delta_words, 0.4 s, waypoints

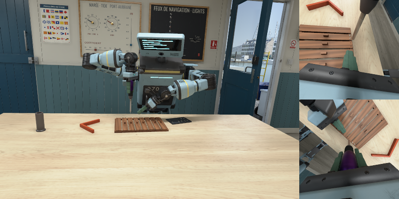R -114 236 1206, 0 100 0, -41 0 -91, 34. L -52 373 1196, -75 66 5, 7 0 100, 0. Base. Camera 1194, 1 23 97, 100 -4 0

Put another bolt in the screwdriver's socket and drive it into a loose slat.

R left 11 down 11 tipleft 1 close 34 L left 22 down 29 near 2 tipright 1 open 1 B500500500
